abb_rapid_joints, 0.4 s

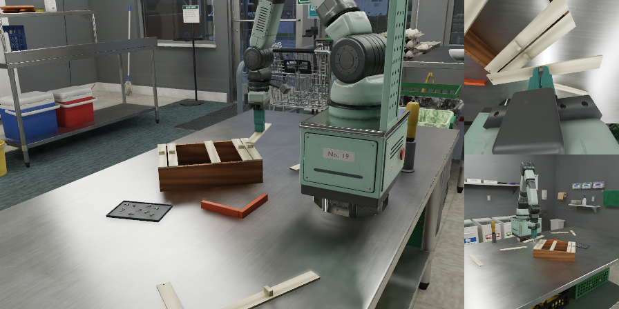R joints 20 34 6 131 -12 16 -18, 344 -126 138, 0 0 -100, 25 -97 0, 7. Camera -332 1118 513, 51 -80 -31, -85 -53 -3
MoveAbsJ [20.3,33.9,5.7,130.6,-12.0,15.8,-18.4], vmax, fine, tool0;
g_MoveTo 6.8;

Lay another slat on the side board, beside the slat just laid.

MoveAbsJ [13.3,39.4,10.8,122.3,-20.8,20.1,-22.2], vmax, fine, tool0;
g_MoveTo 0.0;
